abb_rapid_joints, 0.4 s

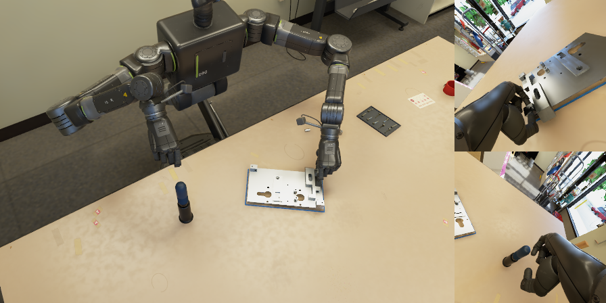R joints 91 75 -51 126 75 -97 54, 437 -334 236, 1 0 -100, 98 -17 1, 16, tips 17 25 106, 17 69 108, 6 43 74, -10 40 66, -21 39 60. L joints 91 40 -91 88 75 -44 16, 613 123 24, 2 -5 -100, -80 60 -4, 6, tips 18 -32 107, 19 -60 108, 6 -45 63, -10 -43 56, -22 -41 51. Torso joints 182. Base. Camera 1074 -558 1057, -54 35 -77, 54 84 0
T_ROB_R: MoveAbsJ [91.2,75.2,-50.6,125.8,74.9,-96.9,54.4], vmax, fine, tool0;
T_ROB_R: g_MoveTo 16.1;
T_ROB_R: Set_thumb [16.7,25.0,106.4];
T_ROB_R: Set_index [17.1,69.1,107.9];
T_ROB_R: Set_middle [6.0,43.2,74.0];
T_ROB_R: Set_ring [-10.2,40.0,66.0];
T_ROB_R: Set_little [-21.4,39.0,59.5];
T_ROB_L: MoveAbsJ [90.8,39.8,-91.1,87.6,74.6,-44.3,16.3], vmax, fine, tool0;
T_ROB_L: g_MoveTo 5.7;
T_ROB_L: Set_thumb [17.8,-31.9,106.5];
T_ROB_L: Set_index [18.8,-60.3,108.4];
T_ROB_L: Set_middle [6.2,-44.8,63.0];
T_ROB_L: Set_ring [-10.0,-42.8,55.8];
T_ROB_L: Set_little [-21.8,-41.4,50.8];
Set_torso [182.4];
Set_base [0.0,0.0,0.0];

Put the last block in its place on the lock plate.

T_ROB_R: Set_thumb [16.7,25.1,106.4];
T_ROB_R: Set_index [16.8,69.7,107.6];
T_ROB_R: Set_middle [5.7,43.3,73.7];
T_ROB_R: Set_ring [-10.3,40.3,65.3];
T_ROB_R: Set_little [-21.2,39.2,59.1];
T_ROB_L: MoveAbsJ [89.6,40.2,-90.4,87.1,76.5,-43.1,15.0], vmax, fine, tool0;
T_ROB_L: g_MoveTo 0.0;
T_ROB_L: Set_thumb [18.4,-37.6,103.2];
T_ROB_L: Set_index [20.1,-51.2,103.7];
T_ROB_L: Set_middle [6.3,-44.6,63.1];
T_ROB_L: Set_ring [-10.2,-43.1,55.7];
T_ROB_L: Set_little [-21.4,-41.4,50.7];
